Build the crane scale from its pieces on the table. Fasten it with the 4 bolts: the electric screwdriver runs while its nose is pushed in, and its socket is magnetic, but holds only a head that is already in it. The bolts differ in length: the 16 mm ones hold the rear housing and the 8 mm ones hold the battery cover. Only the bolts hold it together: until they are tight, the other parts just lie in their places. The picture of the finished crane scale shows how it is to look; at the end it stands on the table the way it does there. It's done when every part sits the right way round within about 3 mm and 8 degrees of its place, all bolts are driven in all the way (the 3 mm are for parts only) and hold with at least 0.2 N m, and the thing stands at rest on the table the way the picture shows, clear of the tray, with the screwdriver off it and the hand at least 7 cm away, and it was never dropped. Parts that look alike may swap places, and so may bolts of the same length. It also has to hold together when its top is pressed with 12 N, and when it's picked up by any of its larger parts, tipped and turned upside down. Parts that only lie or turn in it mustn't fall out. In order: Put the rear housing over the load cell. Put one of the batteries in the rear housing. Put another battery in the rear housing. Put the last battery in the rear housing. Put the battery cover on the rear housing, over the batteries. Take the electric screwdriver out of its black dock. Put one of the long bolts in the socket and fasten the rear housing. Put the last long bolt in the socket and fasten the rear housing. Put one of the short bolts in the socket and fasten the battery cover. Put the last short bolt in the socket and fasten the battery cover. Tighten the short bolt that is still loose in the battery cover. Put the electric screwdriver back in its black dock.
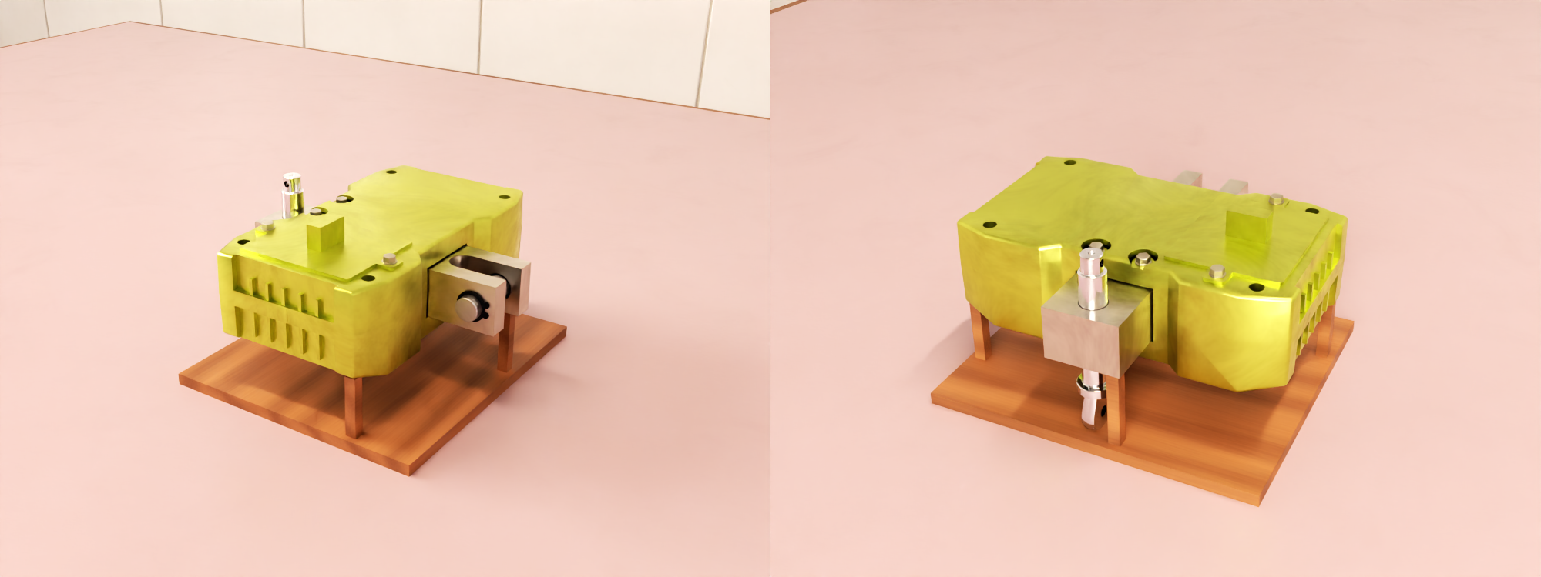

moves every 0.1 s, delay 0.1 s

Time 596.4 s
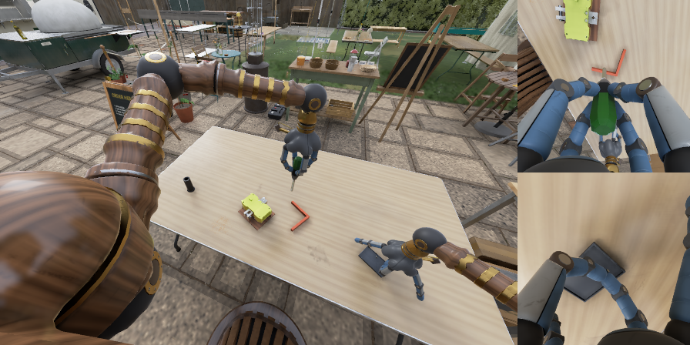C545 R638711311501600500419501442000t500492662i637500664m501507662r360500663e665604216 L538624380499600499488501599025t500522678i522500679m500477678r478500678e436537371 E523546

Lt502474483
Ri503500498 Lt502474483
Lt502474483
Lt502474483
Lt502474483
Lt502474483
Lt502474483
Rm499499500 Lt502474483
R496494501 Lt502474483
R491484504 Lt502474483
R484473508 Lt502474483
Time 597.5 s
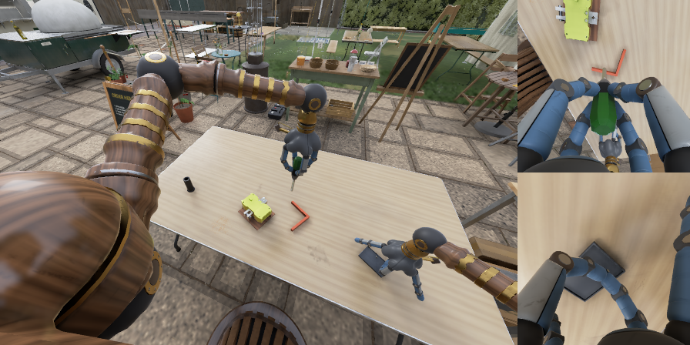C545 R638710311501600500419501442000t500492662i638500664m500507663r360500663e665604217 L538624380499600499488501599025t500522678i522500679m500477678r478500678e436537371 E523546

R477463511 Lt502474483
R473457514 Lt502474483
R472456514 Lt502474483
R475458514500501501500e503484523 Lt502474483
R477462514501504502500 Lt502474483
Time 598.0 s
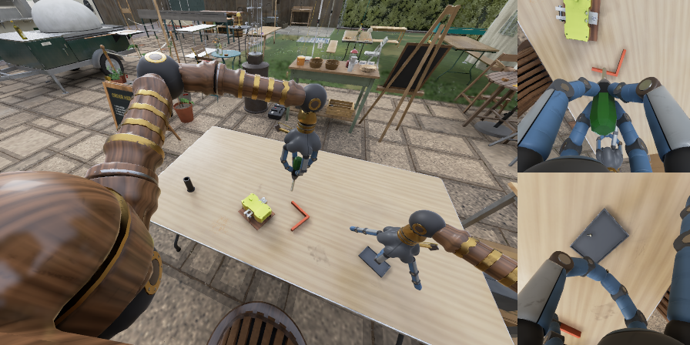C545 R625688318501600500418501442000t500492662i638500664m500507663r360500663e668595226 L538624380499600499488501599025t500522678i522500679m500477678r478500678e436537371 E523546

R479468512503508504500 L499498499t502473483
R479477510505512507500 Lt502473483
R482485509506517510500 Lt502474483
R483492508506522513500 Lt502474483
R484498507507525515500 Lt502474483
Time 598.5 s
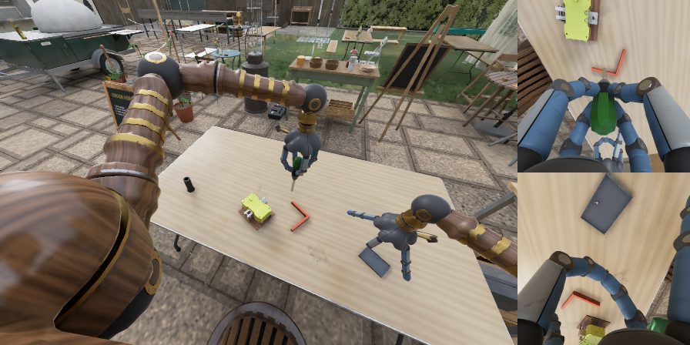C545 R615676325492599507409496458000t500492662i638500664m500507663r360500663e667597225 L538625380499600499488501599025t500522678i522500679m500477678r478500678e436537371 E523546

R485500507506526516500e488534474 Lt502473483i461501473
R485500507505526517500m501500500 Lt502473483
R484500507504525518500 Lt502474483i460501472
R484501507504524520500 Lt502474483
R485501507503524521500t500502499 Lt502473483
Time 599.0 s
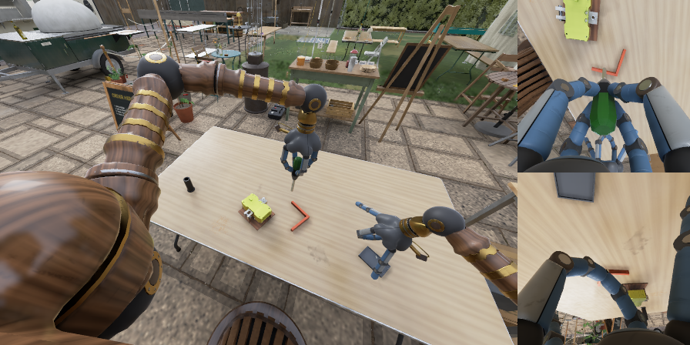C545 R606675330470592526405469504000t500492662i638500664m500507663r360500663e660616212 L538625380499600499488501599025t500522678i522500679m500477678r478500678e436537372 E523546

R485501507501523522500m500499500 Lt502473483
R485500507500522522500 Lt502473483
R485500507499521523500e474532487 Lt502474483
R485500507498519524500 Lt502474483
R485501507497518525500m499498498 Lt502473483
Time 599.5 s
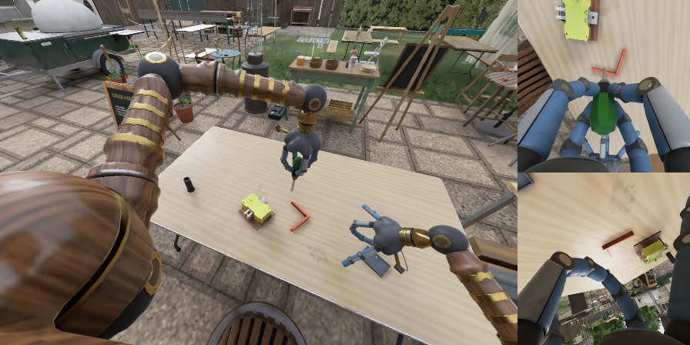C545 R598675335450575544436434540000t500493662i638500664m501508664r360500663e646636200 L538624380499600499488501599025t500522678i522500679m500477678r478500678e436537372 E523546

R484501508496517526500 Lt502473483
R484501508495516526500 Lt502473483
R485501507495515527500m500498499 Lt502473483
R485501508494513528500 Lt502473483
R484501508494511528500 Lt502473483
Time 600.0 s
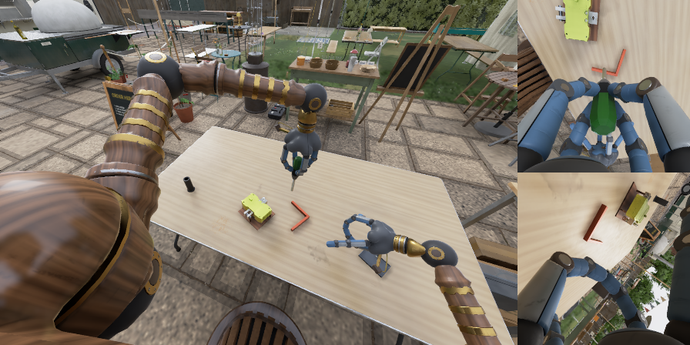C545 R590675340436551557490420559000t500493662i638500664m500508663r360500663e628652195 L538624380499600499488501599025t500522678i522500679m500477678r478500678e436537372 E523546

R483501508493510528500e471519503 L502499496t502473483
R483501508493509529500e487508501 L510500488t502473483
R484501507492507529500e502499501 L520501480t502473483e523500502
R485502506492505529500e504499504 L529502472t502473483
R486502506492504530500e497504507 L535502468t502473483
